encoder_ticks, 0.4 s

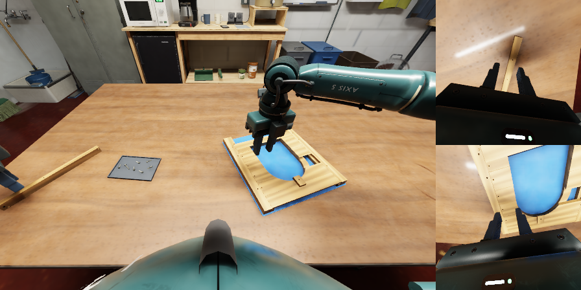R joints 97 36 -94 103 -83 90 47, 443 -131 112, -3 -1 -100, 33 -94 0, 31. L joints 66 92 -70 90 -89 86 -35, 360 565 62, -1 0 -100, 56 83 0, 38. Torso joints 275. Base. Head 0 44. Camera 111 0 447, 72 0 -69, 0 -100 0
3156,2462,980,3222,1101,3075,2585,31,2796,3089,1253,3072,1033,3027,1646,38,275,0,0,2048,2049,2548

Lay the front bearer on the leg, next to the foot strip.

3156,2462,980,3222,1101,3075,2586,31,2780,3089,1240,3059,1035,2998,1634,40,275,0,0,2048,2049,2548
